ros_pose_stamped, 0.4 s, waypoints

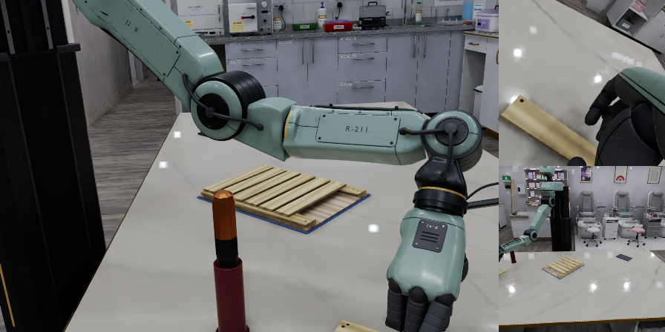R 731 -108 25, -1 0 -100, -6 -100 0, 28, tips 21 24 129, 22 89 130, 8 53 89, -13 48 80. Base. Camera 798 -665 445, -47 82 -32, 87 48 -5
pose: {position: {x: 0.7313, y: -0.1083, z: 0.0247}, orientation: {x: -1.000, y: 0.031, z: 0.003, w: 0.001}}
gripper: {position: 0.0282}
thumb: {thumb_x: 0.0213, thumb_y: 0.0236, thumb_z: 0.1289}
index: {index_x: 0.0219, index_y: 0.0892, index_z: 0.1304}
middle: {middle_x: 0.0083, middle_y: 0.0526, middle_z: 0.0891}
ring: {ring_x: -0.0130, ring_y: 0.0479, ring_z: 0.0799}
base: {forward: 0.0000, left: 0.0000, turn_left: 0.000}

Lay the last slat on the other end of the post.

pose: {position: {x: 0.7242, y: -0.1116, z: -0.0003}, orientation: {x: -1.000, y: 0.031, z: -0.001, w: 0.001}}
gripper: {position: 0.0276}
thumb: {thumb_x: 0.0224, thumb_y: 0.0236, thumb_z: 0.1287}
index: {index_x: 0.0221, index_y: 0.0886, index_z: 0.1300}
middle: {middle_x: 0.0083, middle_y: 0.0527, middle_z: 0.0897}
ring: {ring_x: -0.0130, ring_y: 0.0482, ring_z: 0.0803}
base: {forward: 0.0001, left: 0.0000, turn_left: 0.000}
